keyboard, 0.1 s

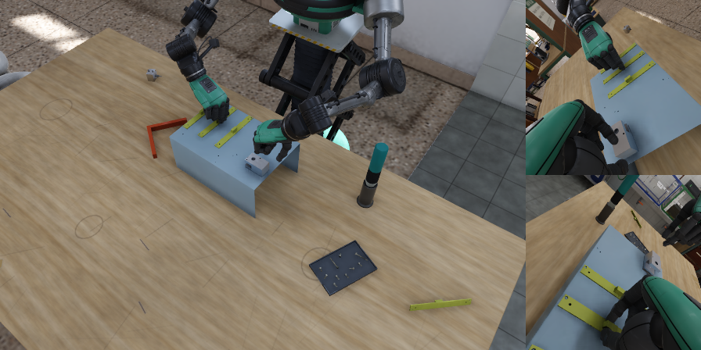R -136 863 896, -3 100 -3, 75 0 -66, 0, tips 15 36 124, 16 58 125, 6 44 67, -10 41 60, -21 40 54. L 20 803 705, -3 100 -3, 82 1 -57, 11, tips 15 -28 124, 15 -65 125, 6 -43 74, -10 -40 66, -21 -39 59. Base. Camera 1013, -1 78 62, 100 1 0

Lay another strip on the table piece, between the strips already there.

R> z4
